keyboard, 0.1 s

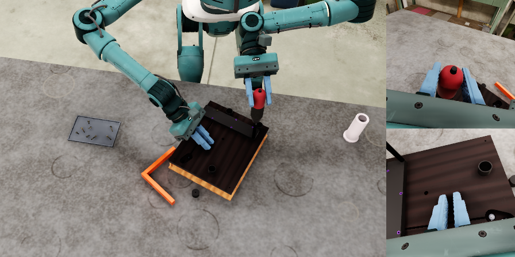R 47 1004 593, 62 70 -34, -48 -1 -88, 11. L 176 814 607, 9 39 -92, -99 8 -7, 34. Base. Camera 1830, 0 84 54, 100 0 0

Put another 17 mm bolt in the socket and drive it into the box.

L> x24
